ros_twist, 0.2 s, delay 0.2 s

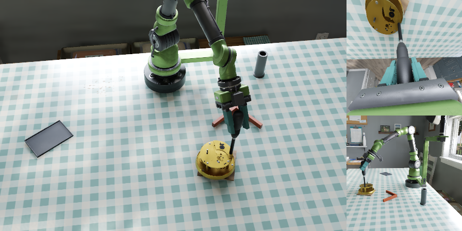R 458 182 981, 56 16 -81, -28 96 0, 39. Camera 1229 -98 1974, -64 7 -76, 11 99 0

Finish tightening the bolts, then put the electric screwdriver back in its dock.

twist: {linear: {x: 0.061, y: -0.026, z: 0.028}, angular: {x: 0.00, y: 0.00, z: 0.00}}
gripper: {position: 0.029}
